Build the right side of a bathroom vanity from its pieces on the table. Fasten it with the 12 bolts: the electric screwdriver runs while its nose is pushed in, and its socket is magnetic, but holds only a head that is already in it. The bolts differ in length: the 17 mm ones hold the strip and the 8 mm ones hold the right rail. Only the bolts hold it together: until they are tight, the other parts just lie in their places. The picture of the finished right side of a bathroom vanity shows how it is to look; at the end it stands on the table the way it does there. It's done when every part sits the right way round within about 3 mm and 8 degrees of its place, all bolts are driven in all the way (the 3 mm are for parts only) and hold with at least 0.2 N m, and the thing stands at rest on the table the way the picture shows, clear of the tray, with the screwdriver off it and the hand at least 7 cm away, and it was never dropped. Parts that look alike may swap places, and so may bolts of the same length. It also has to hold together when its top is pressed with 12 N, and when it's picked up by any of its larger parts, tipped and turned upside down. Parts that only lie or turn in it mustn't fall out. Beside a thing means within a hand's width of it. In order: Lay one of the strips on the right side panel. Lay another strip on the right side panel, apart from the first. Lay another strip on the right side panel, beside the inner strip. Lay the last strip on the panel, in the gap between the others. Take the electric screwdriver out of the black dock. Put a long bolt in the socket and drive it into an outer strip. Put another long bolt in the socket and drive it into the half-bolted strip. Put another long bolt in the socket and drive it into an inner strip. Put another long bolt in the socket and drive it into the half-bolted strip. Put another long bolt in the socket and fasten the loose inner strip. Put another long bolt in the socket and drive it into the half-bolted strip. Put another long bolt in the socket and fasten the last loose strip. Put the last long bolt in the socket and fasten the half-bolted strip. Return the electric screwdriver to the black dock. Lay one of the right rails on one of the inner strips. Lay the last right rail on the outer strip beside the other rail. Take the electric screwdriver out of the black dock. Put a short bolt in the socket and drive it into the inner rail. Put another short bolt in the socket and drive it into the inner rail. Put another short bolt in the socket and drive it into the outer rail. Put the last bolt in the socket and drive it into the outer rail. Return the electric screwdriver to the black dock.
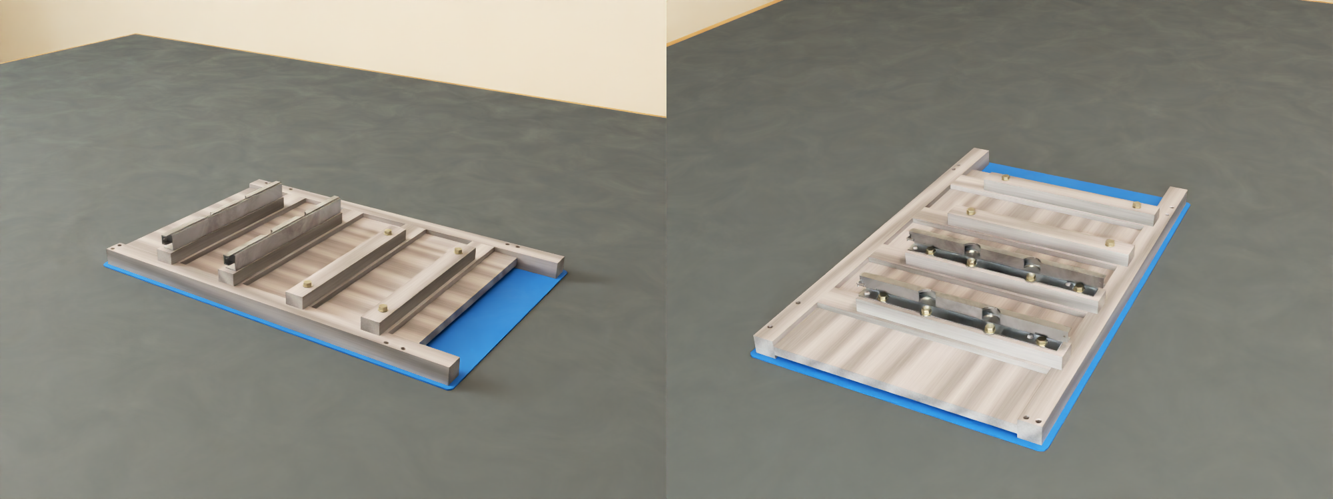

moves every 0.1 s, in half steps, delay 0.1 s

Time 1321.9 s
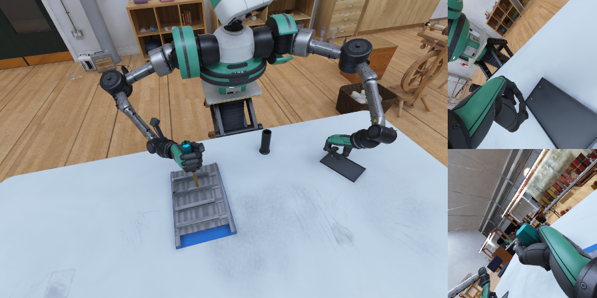C543 R480611371599491505504482402000t536564603i520536571m506535572r491530569l479528568e383595454 L598656402483598490541497409000t518460606i519447608m506457570r490459562l479461556e616578459

R518472525490490496500 L463490496465504514500
R528486537486486492500 L463492496465502514500
R536496547481484488500 L463492496464502515500
R537500551480482487500 L463496496464504515500
R536502552480480489500 L464494494465504514500
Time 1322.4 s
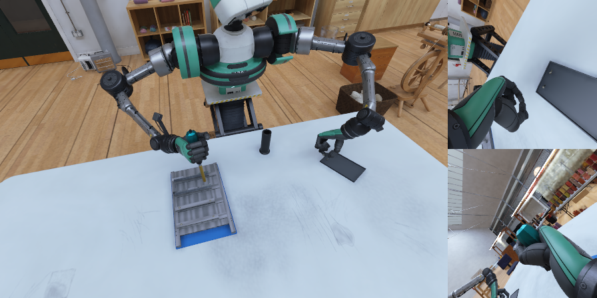C543 R484605377598487514510474404000t536564603i520536571m506535572r491530569l479528568e383597453 L589654400473589463540476412000t518460606i519447608m506457570r490459562l479461556e624577472

R536500552480480489500l499511478 L464494494465504514500
R536500552480480489500r499512477 L464492494462504514500
R537498551478480488500 L464494494462504514500i500502499
R537498551478480488500 L463494493465504514500
R539498552480480489500 L462496494465504514500
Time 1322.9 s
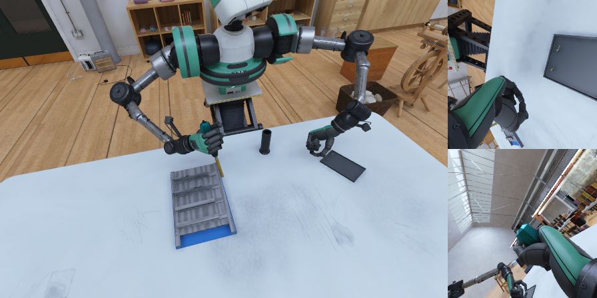C543 R495605393591479535522453415000t536564603i520536571m506535572r491530569l479528568e389608452 L578651397460566436541451423000t518460606i519447608m506457570r490459562l479461556e628579483

R539498552480482489500 L462496494465504514500
R539498552478482488500 L463496493464504513500
R536498552478480488500 L461496492462504514500
R537500551480480489500 L463498493464504515500
R537500551480480489500 L463496493465504514500
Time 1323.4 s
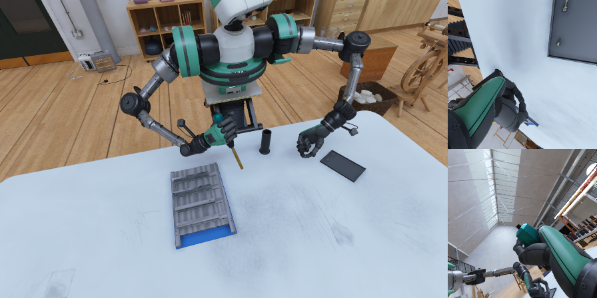C543 R504605407581477554529436429000t536564603i520536571m506535571r491530569l480528568e397618448 L568649394451538421546434440000t518460606i519447608m506457570r490459562l479461556e629583489

R540500554478482488500l499511479 L463496493464504513500
R540498554478482488500 L461494492464504513500
R539496552477480490500m499508479 L463496493465504514500
R539496550477480490500 L462496494465504514500
R541498549480482489500 L463498493465504514500
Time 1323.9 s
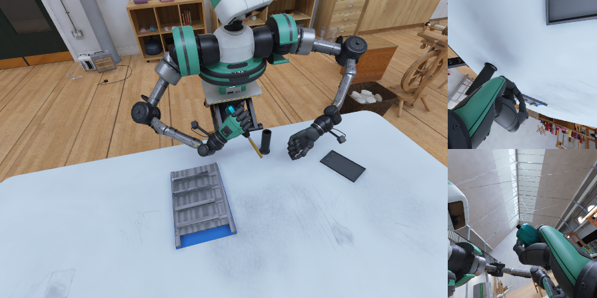C543 R513605420569479569532423445000t536564603i520536571m506535571r491530569l480528568e407626443 L558647391446509416552425459000t518460606i519447608m506457570r490459562l479461556e629589491

R543500545481484491500 L464496494468502511500
R539510525486488492500 L470488500478500506500
R535520503490494496500 L475484507489500503500
R529522489 L486488506
R521516486
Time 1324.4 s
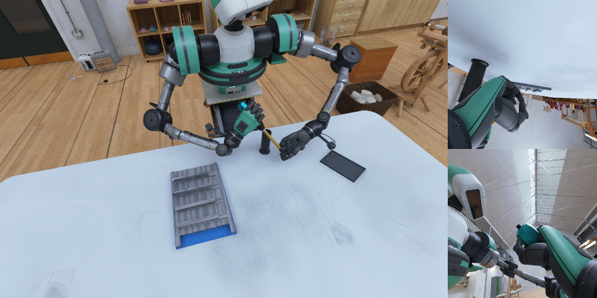C543 R524608430557485581531413462000t536564603i520536571m505535571r491530569l480528568e420631438 L549643390445482418559422477000t518460606i519447608m506457570r490459562l479461556e627597492

R510510493499500501500l498511479 L499498501
Rm500508479
R500498500i501506480
R500498500497500500500 Lt499499500
R500498500
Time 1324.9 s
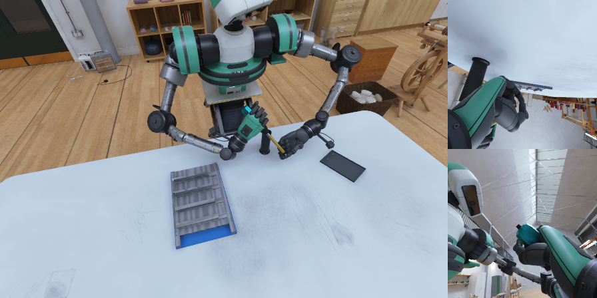C543 R527610428557485581531413463000t536564603i520536571m505535571r491530569l479528568e424632437 L548643391445482419559422477000t518460606i519447608m506457570r490459562l479461556e627597493

Rl499511479 L500498500
hold
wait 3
Rm500509480
Rr498512477
hold
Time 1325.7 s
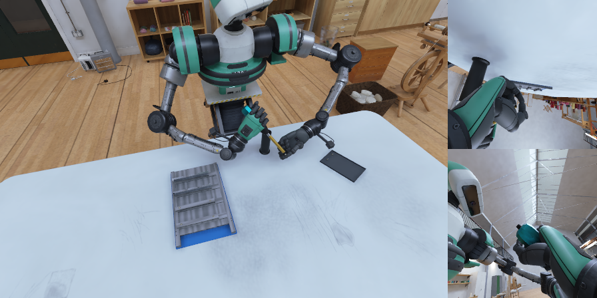C543 R527611428557486581531412463000t536564603i520536571m506535571r491530569l480528568e424632437 L548643391445482419559422477000t517460606i519447608m506457570r490459562l479461556e627597493

hold
L500500500
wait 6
Rm499509480 Lt501499500
hold
hold
hold
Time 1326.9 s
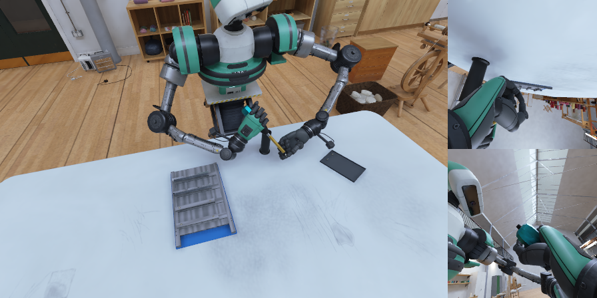C543 R527611428557486581531412463000t536564603i520536571m505535571r491530569l480528568e424632437 L548643391445482419559422477000t518460607i519447608m506457570r490459562l479461556e627597493

Rl498511479
hold
hold
hold
hold
Rl499511479
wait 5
Rm500509480
R499498501497500500500i500507480
hold
Rr499512477 L500500503
Rt497510493 L500502506
L500502506
Lt499499499
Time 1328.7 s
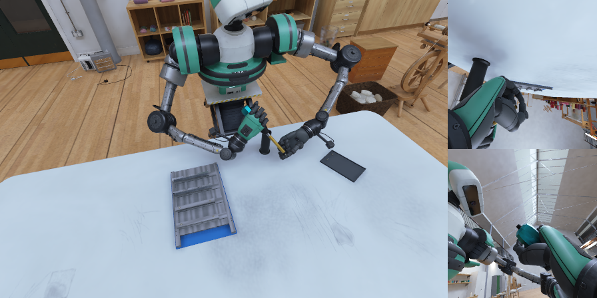C543 R527611428557486581531412463000t536564603i520536571m506535571r491530569l480528568e424632437 L548643391445482419559422477000t518460607i519447608m506457570r490459562l479461556e627597493

hold
Rt498510494
Lt500499500
hold
hold
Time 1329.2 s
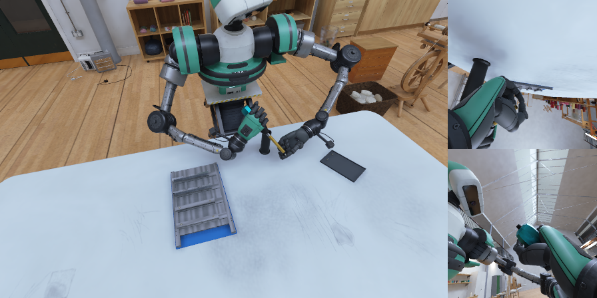C543 R527611428557486581531412463000t536564602i520536571m506535571r491530569l480528568e424632437 L548643391445482419559422477000t517460606i519447608m506457570r490459562l479461556e627597493

hold
Rr498512477
hold
Ri501506480
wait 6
Rm500509481
hold
hold
hold
hold
Rt498510494
Rm499509481r499512477 Lt501498499i501503498
Rl498511480 Lt501495497i501505496m500499498r500500499l500499499
Lt501494497i501506496m500500497r500500497l501499498
hold
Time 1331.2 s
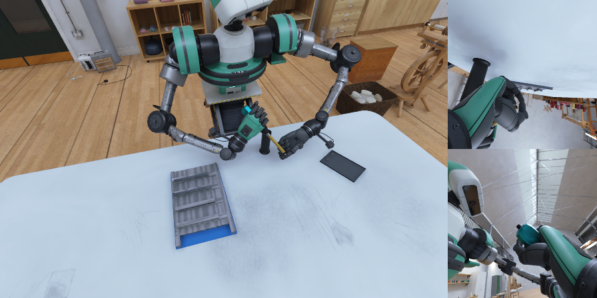C543 R527611428557486581531412463000t536564603i520536571m505535571r491530569l479528568e424632437 L548643391445482419559422477000t517460606i519447608m506456569r490459562l479460556e627597493

Lm500500497l500499498
Lm500500497r500499497l500500498
L499500501501500501500l500500498
L499498504507500507500m500499498l500499498
L499496507512500511500r499499498
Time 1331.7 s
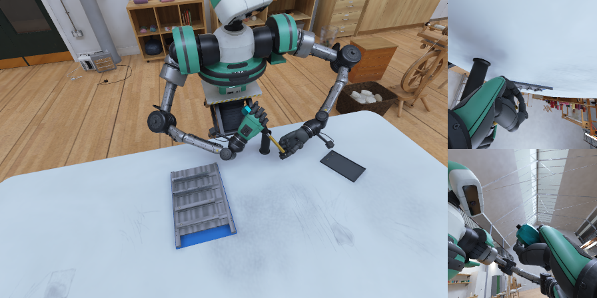C543 R527611428557486581531412463000t536564603i520536571m505535571r491530569l479528568e424632437 L548643392445482418559423476000t517460606i519447608m506456564r490458557l479459552e627597493

Rl499511479 L497494509515498514500m500499498l500499499e504490498
Rr498512477 L497494509513498512500
L497494506
L499494504
Rm500509481 L499496501
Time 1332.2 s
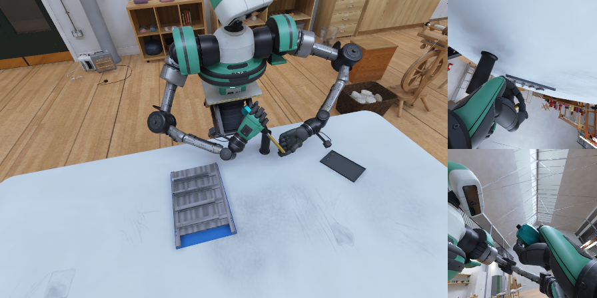C543 R527610428556486581531412463000t536564603i520536571m505535571r491530569l480528568e423632437 L548642393447486416566431470000t517460606i519447608m506455562r490457556l478458551e627596493

L497498500
hold
L497500500
L497498500
hold
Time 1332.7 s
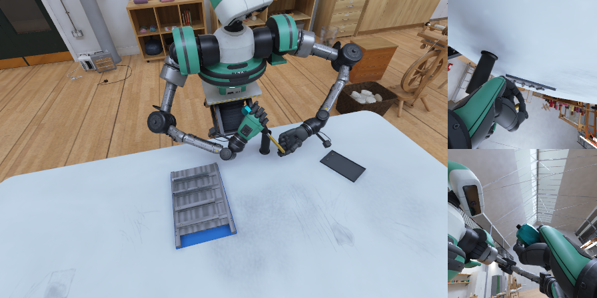C543 R527610428557486581531412463000t536564603i520536571m506535571r491530569l480528568e423632437 L547642393447486416566431470000t517459606i519447608m506455562r490457556l478458551e627596493

L497498500
L497498500503500497500
L496498502510498490500
L497496503516498482500
L497494503519496479500
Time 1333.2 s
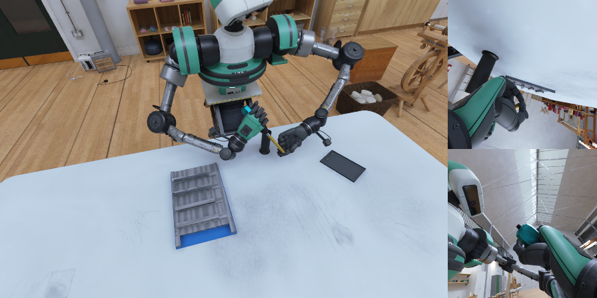C543 R527611428557486581531412463000t536564603i520536571m506535571r491530569l480528568e423632437 L547642393447490416564430468000t518460606i519447608m506455562r490457556l478458551e628594492

L499494501519500479500
L500496500522508479500
L501496501525518479500
Rr499512477 L501496501525522479500
L500498500525522479500
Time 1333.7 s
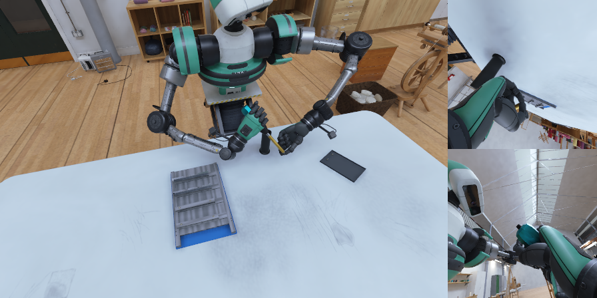C543 R527610428557486581531412464000t536564603i520536571m506535571r491530569l480528568e423632437 L547642393444514419549427453000t518460607i519447608m506455562r490457556l478458551e628582485

L499498499526522481500
L499498499526522481500
L499496499525522482500
Rl498511480 L500496497523522481500
L500496497523522481500
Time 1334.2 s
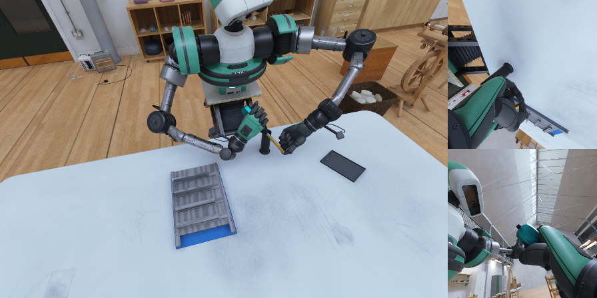C543 R527611428557486581531412463000t536564603i520536571m506535571r491530569l480528568e423632437 L547643394433544439522434428000t518460607i519447608m506455562r490457556l478458551e625576474

L500496497523522481500e467474442
Rt497510494r498512477 L500496497523522481500
L499496499523524481500
L500498500523524481500
L499496499523522481500i501507496
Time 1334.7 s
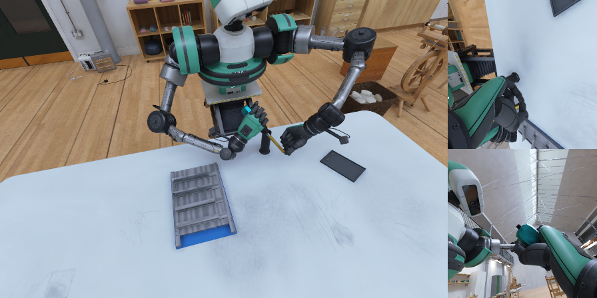C543 R527611428557486581531412463000t536564603i520536571m506535571r491530569l479528568e423632437 L547643395433564462498447415000t518460607i519447608m506455562r490457556l478458551e616570460

L499498499523522481500
R500498500l499511480 L496498499523524481500
L496500499522524479500
L494498497518520481500t499494497
L496498499506512484500
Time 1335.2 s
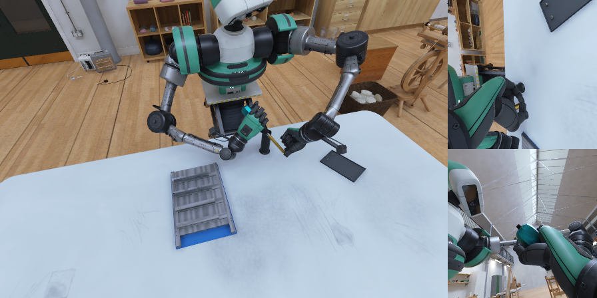C543 R527611428557486581531412463000t536564603i520536571m506535571r491530569l480528568e423632437 L547644395442581493470471409000t518460607i519448608m506455562r490457556l478458551e604569447

L499498501498504487500
Rm499509480 L501498501494500492500
L501500501496500496500
Rt498510493
hold
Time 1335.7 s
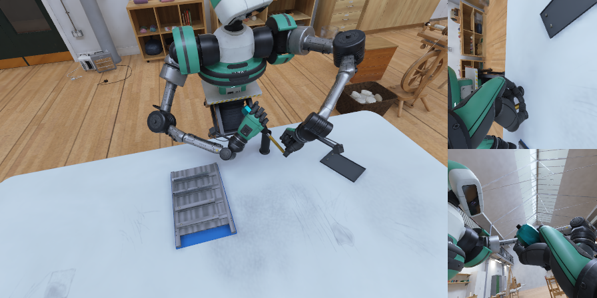C543 R527611428557486581531412463000t536564603i520536571m505535571r491530569l480528568e423632437 L548644395448585494465473411000t518460607i519447608m506455562r490457556l478458551e600567444

hold
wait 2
L501500501t500495497
L503504497502502507500t500496497i501505496
Ri500507481m500509480 L505508494506506514500t500497498m500500501
Rr499512477 L505508494511508524500i501504497r500500501
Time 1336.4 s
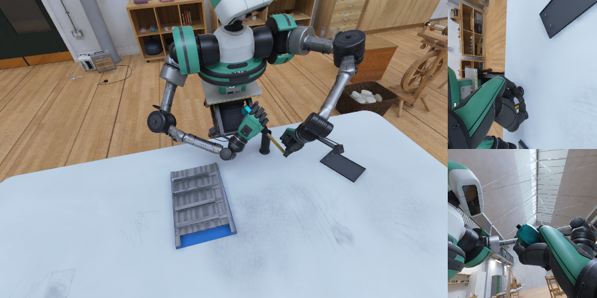C543 R527611428557486581531412463000t536564602i520536571m505535571r491530569l479528568e424632437 L548644395448585494465472411000t517460607i519447608m506455562r490457556l478458551e600568444

L503506494512508531500t500497499m500500502l500501501
L501506496513508534500t500498499i501503498m500500502r500501502l501501502
L500506497512508531500m500500503r500501502
L500504500508506518500
L500500500502502507500m500501502r500500502l500500501
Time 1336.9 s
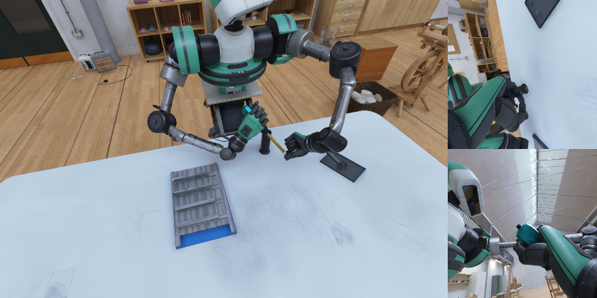C543 R527611428557486581531412463000t536564602i519536571m505535571r491530569l480528568e424632437 L548646394428568508465473410000t517460606i519448608m506455565r490458558l479459553e598577442

hold
Ll500500501
Ri501506481 Lm500500501
hold
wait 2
R495492506m500509481r498512477 L510506495501498499500
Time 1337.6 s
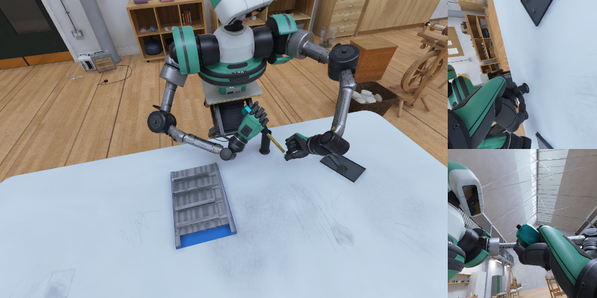C543 R527611428557486581531412463000t536564602i520536571m505535571r491530569l480528568e424632437 L548646394426566509465473410000t517460606i520448608m506456567r490458560l478459554e598578442

R488484510 L525516491503496497500l501501501
R475478512 L539520496505488491500r500501501
R464474510499500501500 L548514507509480484500
R451474506 L554508515510474477500
R442474501 L557506518512472476500e526482519
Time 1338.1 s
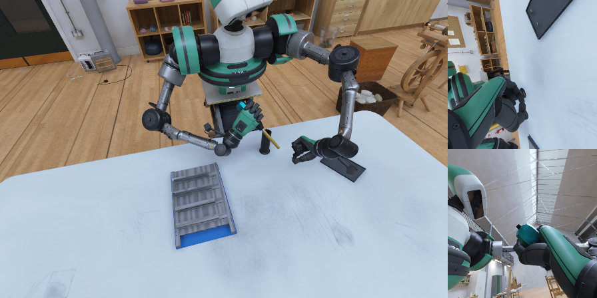C543 R521606430557486581531412463000t536564602i520536571m506535571r491530569l480528568e418630438 L557649393430572505473480406000t517460606i520448608m506456567r490459561l479460555e599579443

R438474497 L557506515512472476500
R439474495500498500500l498511480 L557504512512472476500
R439474495 L557504512512474476500
R438474497 L557504515512474476500
R438476497 L556506516512472476500m500500501
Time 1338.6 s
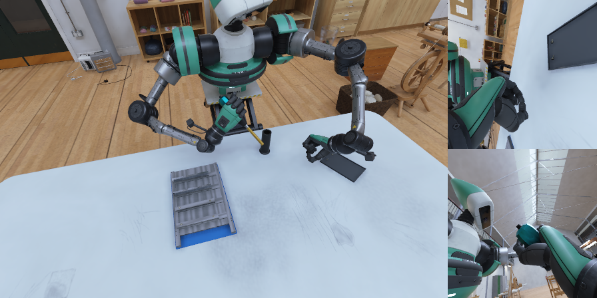C543 R505600429557486581532413463000t536564602i520536571m506535571r491530569l479528568e405623442 L572652397448585498494494400000t517460606i520448608m506456567r490459561l479460555e605576447

R440476497 L554506515512472476500
R446478496 L554508515512472476500
R453482495 L556508514512474476500
R463486496m499509481 L557508515512474476500i500502498
R474490498 L556506514512472476500
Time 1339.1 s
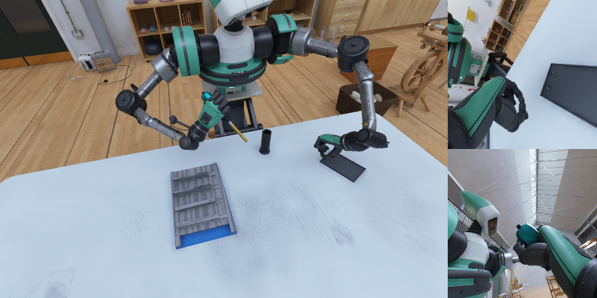C543 R491595428557486581532413463000t536564602i520536571m506535571r491530569l479528568e394613445 L588654400468595497519503402000t517460606i520448608m506456568r490459561l479460555e609574451

R484492499 L556508514512472476500e504496504
Rl499511479 L554512512512474478500
L540528507508480483500
L523546505505488488500e496536496
L509548503
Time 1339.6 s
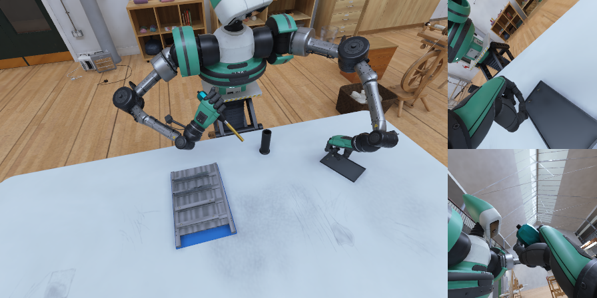C543 R488594427556486581531413463000t536564602i520536571m505535571r491530569l480528567e392610446 L601658403486599501540506409000t517460606i519447608m506456568r490459561l479460555e610575452

L501538501
Rr499512477 L499524499
L500518500
L501510501
Rm500509481 L501504501
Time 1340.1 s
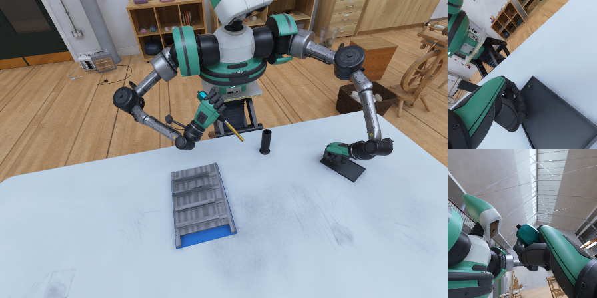C543 R488594427556486581531413463000t536564602i520536571m505535571r491530569l480528567e392610446 L602667403488599502542507409000t517460606i519447608m506456568r490459561l479460555e608582450

hold
hold
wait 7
Lt500499500i500501500
Lt500501500i500499500
hold
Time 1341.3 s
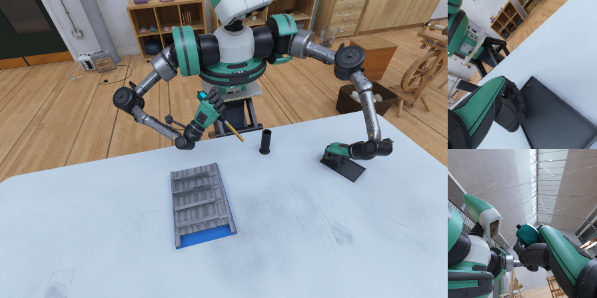C543 R488594427556486581531413463000t536564602i520536571m506535571r491530569l480528567e392610446 L602667403488599501542506409000t517460606i519447608m506456568r490459561l479460555e608582450

Rl498511480 Lt500502500i500498500
Lt500504500i499496500m500500502r500500501l500500501
Lt500503500i499496500m500501503r500500502l500500502
Rr498512478l499511480 Lm500501503r500501503l500501502
Lm500500503r500501503l500501502
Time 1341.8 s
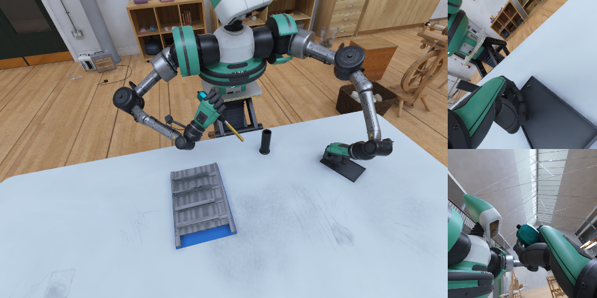C543 R488594427556486581531413463000t536564602i520536571m506535571r491530569l479528568e392610446 L602667403488599501542506409000t517463606i518443608m506457571r490459562l479460556e608582450

Lr500500502l500500502
Lm500500502r500500502l500500502
L500488500m500500502r500500502
L500472500i500501500l500500501
L500462500t500498499i500502499m500499500
L501464501t501496498i501504498m500500497r500500497l500499498
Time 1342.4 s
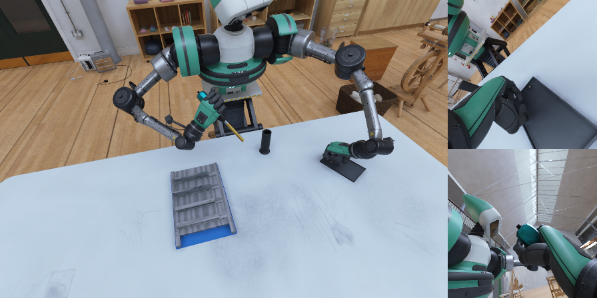C543 R488594427556486581531413463000t536564602i520536571m506535571r491530569l480528568e392610446 L602665403488599501542506409000t517464606i518442608m506457574r490460566l479461559e609581451

L501476501t501495498i501505498l501500497
Lt500501501i500499501m499500500r500500499l501500500
Lm500500502r500500502l500500502
Ll500500502
L499500501m500500502l500500501
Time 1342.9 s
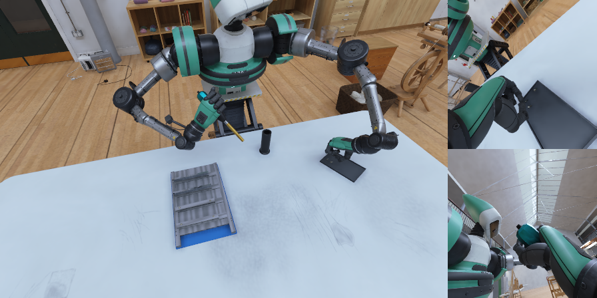C543 R488594427556486581531413463000t536564602i520536571m506535571r491530569l480528568e392610446 L602660403488599501542506409000t518462606i519444607m506457573r490460564l479461558e610578452

hold
hold
hold
hold
Rt497510495
hold
hold
hold
hold
hold
Rl498511480
Rt498511493
hold
hold
Rt497511492
Rl499511480
hold
hold
hold
hold
hold
Rt498510494
hold
Rr499512477
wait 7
Rm499509481
hold
Rt498510494
hold
hold
Rr498512478 L506492514500496500500
L514484529501490501500
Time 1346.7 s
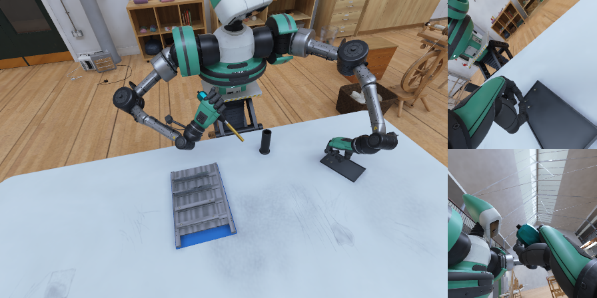C543 R488594427556486581531413463000t536564603i520536571m505535571r491530569l480528568e392610446 L602660403488599501542506409000t517463607i519443608m506457574r490460566l479461559e610578452

L521480544501484501500
L525482553501482501500
L519498542501486501500
L506520520
Rl498511480 L500526503
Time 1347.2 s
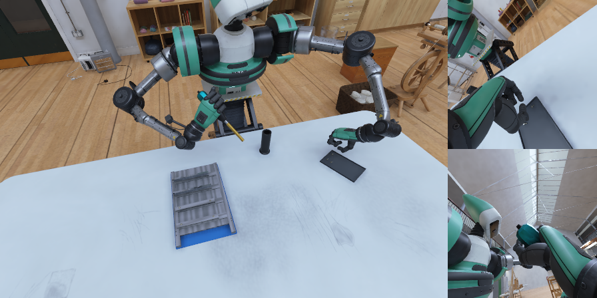C543 R488594428556486581531413463000t536564603i520536571m505535571r491530569l479528568e392610446 L607657414487599501553508415000t517463607i519443608m506457574r490460566l479461559e619575463

Rm500509481 L499514499
hold
hold
hold
Rl499511480
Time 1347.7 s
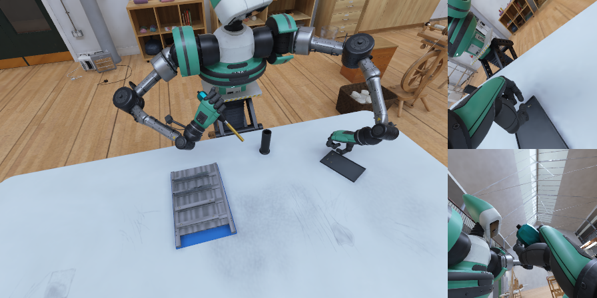C543 R488594427556486581531413463000t536564603i520536571m505535571r491530569l479528568e392610446 L607660414487599501553508415000t517463607i519443608m506457574r490460566l479461559e618576462

Rr499512478
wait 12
L500502500500498500500
L501512501500494500500
Rt497510493 L501524501500492500500
L499526501500494500500
L497522500500496500500
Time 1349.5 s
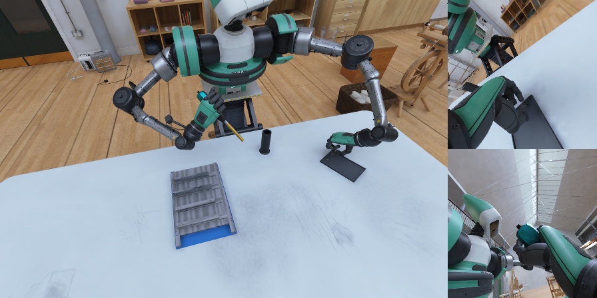C543 R488594427556486581531413463000t536564603i520536571m505535571r491530569l480528568e392610446 L607664414487599501556508417000t517463607i519443608m506457574r490460566l479461559e618578462

Rr498512478 L500516500
L501514501
L500508500
hold
hold
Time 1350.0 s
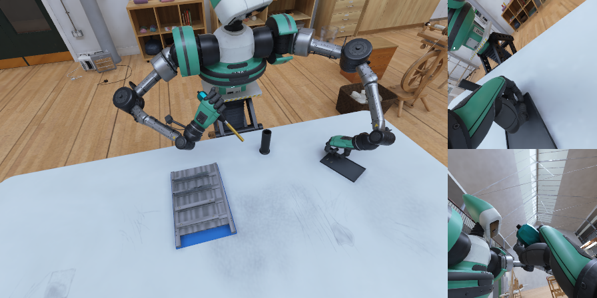C543 R488594427556486581531413463000t536564602i520536571m505535571r491530569l480528568e392610446 L607667414487599501557508418000t517463607i519443608m506457574r490460566l479461559e618580461

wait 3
L501500501
L501502501
hold
L499504501
hold
Rt498509495 L500504500
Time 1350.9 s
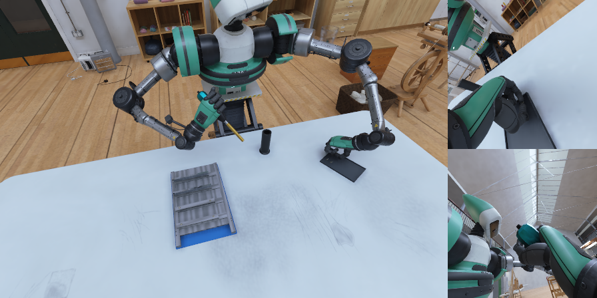C543 R488594427556486581531413463000t536564602i520536571m505535571r491530569l480528568e392610446 L607668414487599501557508418000t517463607i519443607m506457574r490460566l479461559e617580461

L501504499
L504504496
Rt498510494 L504504493
L504502493i499499501
L505502494
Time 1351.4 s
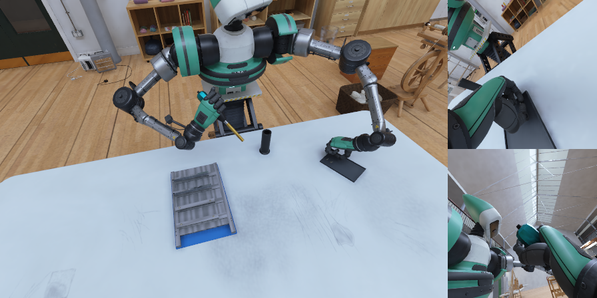C543 R488594427556486581531413463000t536564603i520536571m505535571r491530569l480528568e392610446 L608668413487599501557508418000t517463606i519443607m506457574r490460566l479461559e617581460

L505502494t500500501i499501501
Lt500496500i500505500
Li501505500
Lt500496500i501505500
Rl498511480 Lt500501500i500501500
